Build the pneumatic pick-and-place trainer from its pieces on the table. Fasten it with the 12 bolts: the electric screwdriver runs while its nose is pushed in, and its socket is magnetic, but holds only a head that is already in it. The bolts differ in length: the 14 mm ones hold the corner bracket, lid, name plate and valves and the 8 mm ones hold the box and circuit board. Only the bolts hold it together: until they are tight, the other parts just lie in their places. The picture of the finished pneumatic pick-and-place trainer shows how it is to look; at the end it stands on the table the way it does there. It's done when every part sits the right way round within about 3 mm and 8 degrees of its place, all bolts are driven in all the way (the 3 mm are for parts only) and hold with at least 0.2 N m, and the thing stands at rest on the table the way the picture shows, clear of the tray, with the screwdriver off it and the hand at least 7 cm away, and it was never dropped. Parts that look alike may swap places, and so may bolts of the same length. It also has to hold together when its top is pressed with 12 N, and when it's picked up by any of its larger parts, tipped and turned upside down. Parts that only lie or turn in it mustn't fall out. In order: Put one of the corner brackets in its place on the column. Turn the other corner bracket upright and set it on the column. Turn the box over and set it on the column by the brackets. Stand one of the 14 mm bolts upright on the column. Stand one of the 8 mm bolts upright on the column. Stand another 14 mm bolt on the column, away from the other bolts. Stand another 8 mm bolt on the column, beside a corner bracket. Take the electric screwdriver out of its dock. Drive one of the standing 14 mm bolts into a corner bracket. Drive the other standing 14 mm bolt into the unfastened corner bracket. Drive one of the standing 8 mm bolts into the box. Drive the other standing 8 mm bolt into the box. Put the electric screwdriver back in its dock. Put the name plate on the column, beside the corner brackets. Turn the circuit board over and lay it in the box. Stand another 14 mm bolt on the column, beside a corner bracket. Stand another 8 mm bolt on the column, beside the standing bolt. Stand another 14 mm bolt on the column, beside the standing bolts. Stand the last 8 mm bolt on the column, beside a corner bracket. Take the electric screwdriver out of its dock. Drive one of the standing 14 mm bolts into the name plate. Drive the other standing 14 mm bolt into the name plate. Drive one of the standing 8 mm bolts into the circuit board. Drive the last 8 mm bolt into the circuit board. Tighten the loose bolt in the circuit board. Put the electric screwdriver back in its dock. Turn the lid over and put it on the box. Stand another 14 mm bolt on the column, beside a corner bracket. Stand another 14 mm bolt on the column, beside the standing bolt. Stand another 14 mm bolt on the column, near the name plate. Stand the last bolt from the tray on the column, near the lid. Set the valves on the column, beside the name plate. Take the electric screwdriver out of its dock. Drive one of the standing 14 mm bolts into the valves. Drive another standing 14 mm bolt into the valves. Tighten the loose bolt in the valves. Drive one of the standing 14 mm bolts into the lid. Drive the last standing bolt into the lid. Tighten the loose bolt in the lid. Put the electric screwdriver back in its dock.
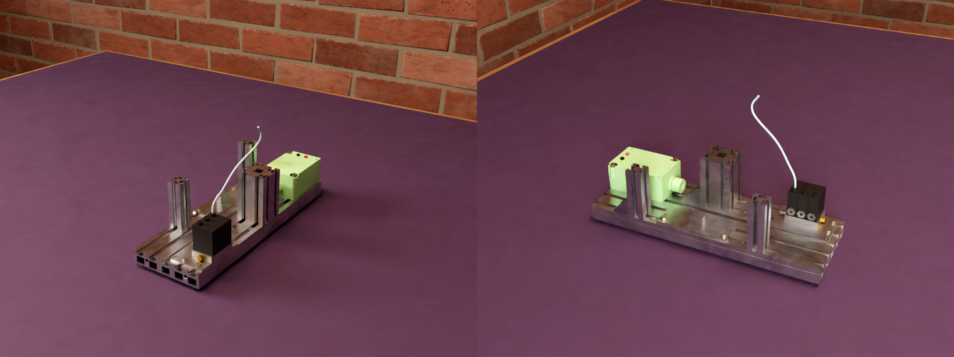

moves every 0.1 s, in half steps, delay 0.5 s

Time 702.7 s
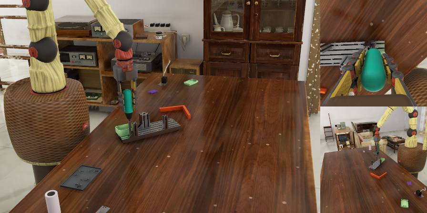C523 R460660631500600500409500459036e395516666

R496496499
hold
hold
R498496499
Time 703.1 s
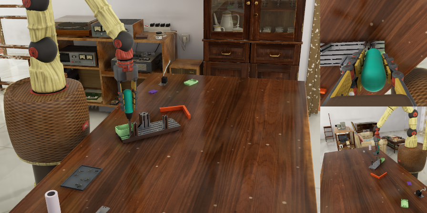C523 R460660631499600500409499459036e396516666

hold
R500496500
hold
hold
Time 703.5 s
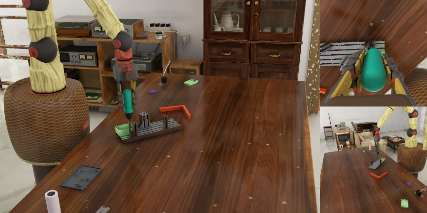C523 R460660631500600500409500459036e395516666

hold
hold
hold
hold
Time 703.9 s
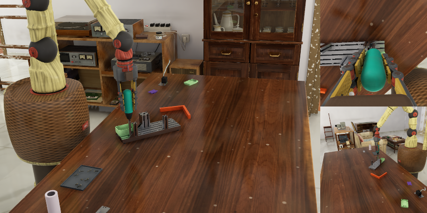C523 R460660630500600500409500459036e396516666

hold
hold
hold
hold
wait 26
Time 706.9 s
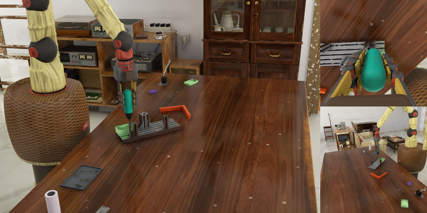C523 R460660630500600500409500459036e396516666

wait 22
R497498501
R497502501
R497506501
hold
R497506501
R497506501
R497506501
R497506501
hold
R497506501
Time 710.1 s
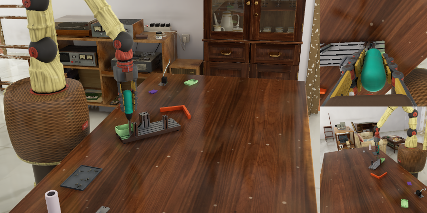C523 R460661630500600500409500459036e396516665

R497508501
hold
hold
hold
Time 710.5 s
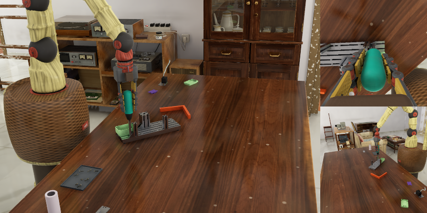C523 R460661631500600500409500459036e396516665

hold
R497506501
hold
hold
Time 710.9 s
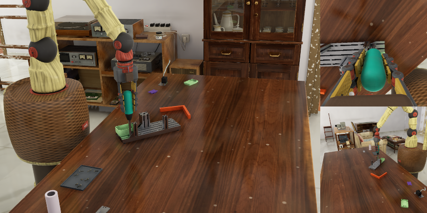C523 R460661630499600500409500459036e397517665

hold
hold
hold
R497506501
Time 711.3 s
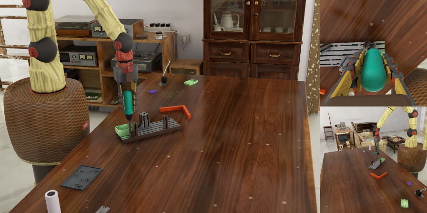C523 R460661630499600500409500459036e397517665

hold
R497506501
R497508501
hold
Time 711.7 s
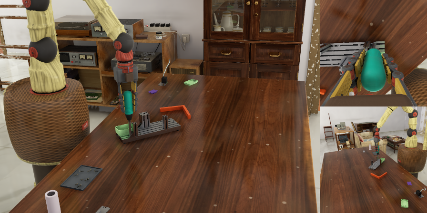C523 R460662630499600500409500459036e397517665

hold
hold
hold
R497508501
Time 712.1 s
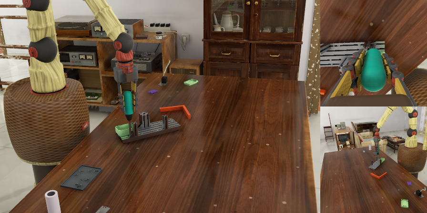C523 R460662630499600500409500459036e397517665

hold
hold
hold
hold
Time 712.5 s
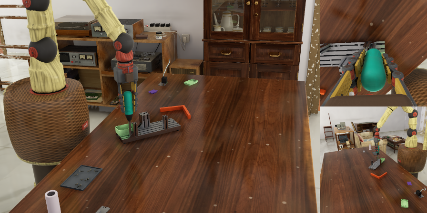C523 R460662630499600500409500459036e397517665

hold
R497508501
hold
hold
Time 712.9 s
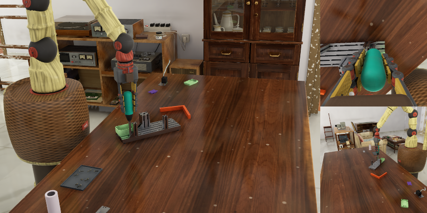C523 R460662631499600500409499459036e397517665

hold
hold
hold
R497508501
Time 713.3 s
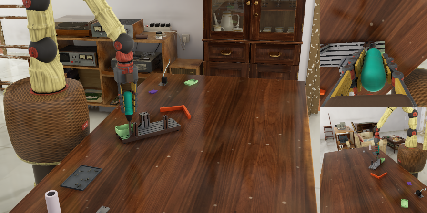C523 R460662631499600500409499459036e397517665

hold
hold
hold
hold
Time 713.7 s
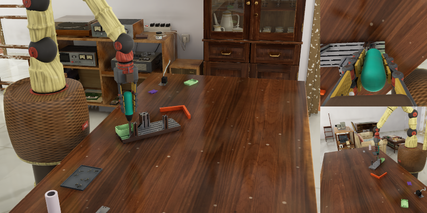C523 R460662631499600500409499459036e397517665

hold
R497508501
hold
hold
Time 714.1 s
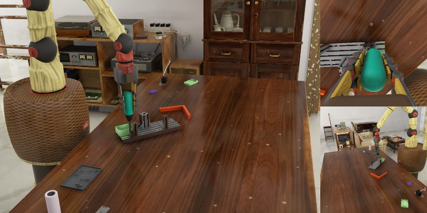C523 R460662631499600500409499458036e397517665

hold
hold
hold
hold
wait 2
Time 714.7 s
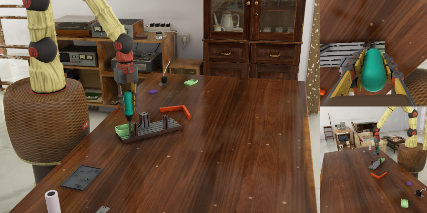C523 R460662631499600500409499459036e397517665

hold
hold
hold
hold
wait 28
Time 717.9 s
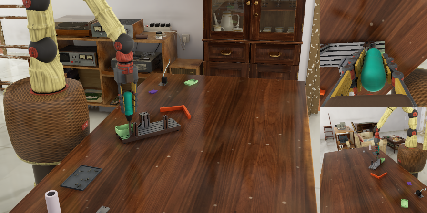C523 R460662631499600500409499459036e397517665

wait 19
R497498501
R497482501
R497460501
R496438502
R498422503
R498420503
R506426502
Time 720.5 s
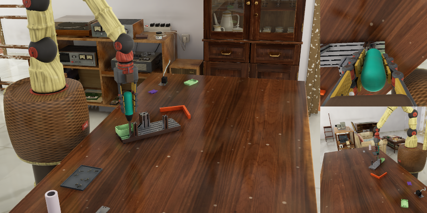C523 R460662631499600500409499459036e397516665

R518432498
R525444495
R528452494
R519464496
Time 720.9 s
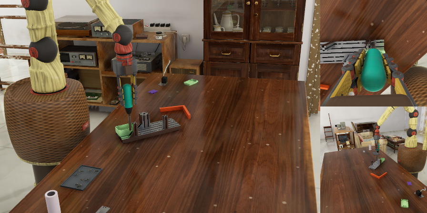C523 R460650631500600500409500459036e389512670

R508478498498500499500
hold
hold
hold
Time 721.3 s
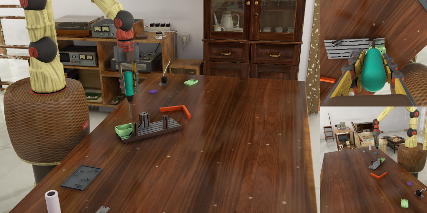C523 R464638631500600500409500459036e387510671

hold
hold
hold
hold
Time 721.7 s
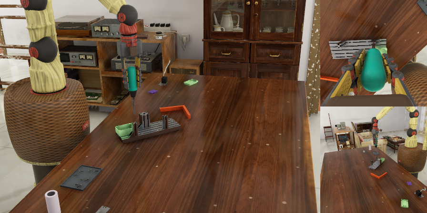C523 R466635630500600500409500459036e387509672

hold
hold
hold
hold
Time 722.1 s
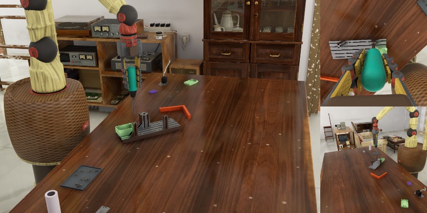C523 R466635630500600500409500459036e387509672

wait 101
R504502505498500506500
R513512509494500513500
R523526515492500519500
R527534518491500521500
R518534512495500516500
R507526504
R497514501
hold
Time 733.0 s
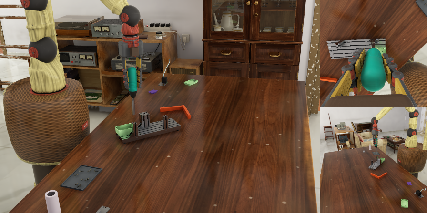C523 R469638632492600496409491459036e394512670

R496496499
hold
hold
hold
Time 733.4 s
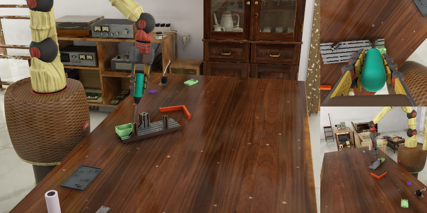C523 R472645633484599494410483459036e401515669

hold
hold
hold
hold
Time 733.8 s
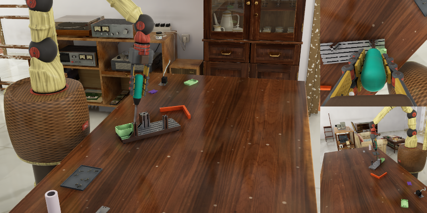C523 R471645633485599494410484459036e402515669

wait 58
R497496501
R496498499
R494500501
R496500499
R497498501
R498498499
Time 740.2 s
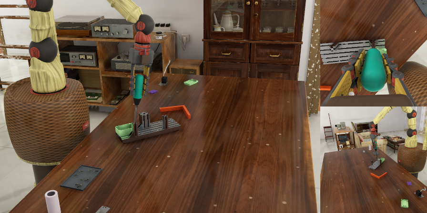C523 R471645633485599494410484459036e402515669

R498498499
R497500501
hold
R497494501
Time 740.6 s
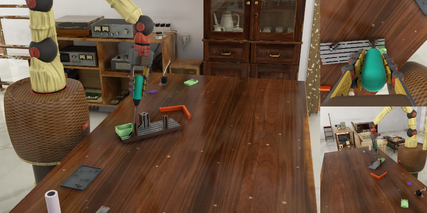C523 R471646634485599494410484459036e402515669

hold
hold
hold
hold
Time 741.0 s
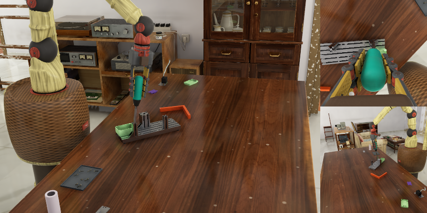C523 R471647634485599494410484459036e402516669

hold
hold
hold
hold
hold
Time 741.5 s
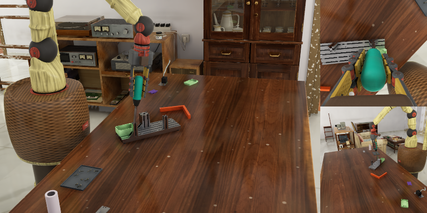C523 R471647633485599494410484459036e402515669

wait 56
R498496499
R498498499499502502500
R496498499
R496500499
hold
R494498498
hold
hold
R489496498502500497500
R480494494505500489500
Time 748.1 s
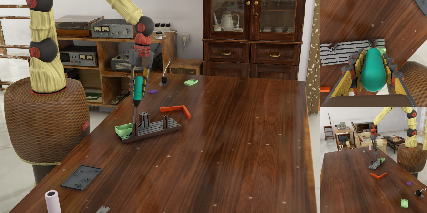C523 R471647633484599494410483460036e402516669

R472494491508500481500
R469496489509500479500
R475496491505490484500
R487498494504474493500
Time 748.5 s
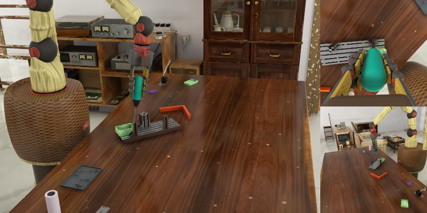C523 R470647633486599494410485460036e401515669

R497498498500464500500
R500498500498460503500
R499496502499460502500
R497496501500460500500
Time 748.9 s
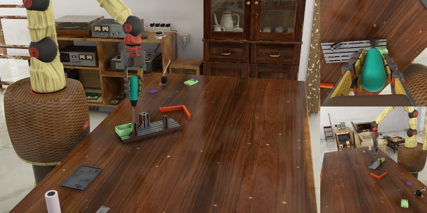C523 R465646631499600499409499459036e391512670

R496496499500458500500
R496496499500458500500
R498496499500460500500
R498496499499460502500
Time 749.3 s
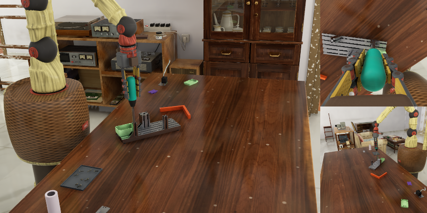C523 R465646632500600500424500435036e391512669

R498496499499460502500
R497496501500460500500
R497498501500460500500
R497498501500460500500
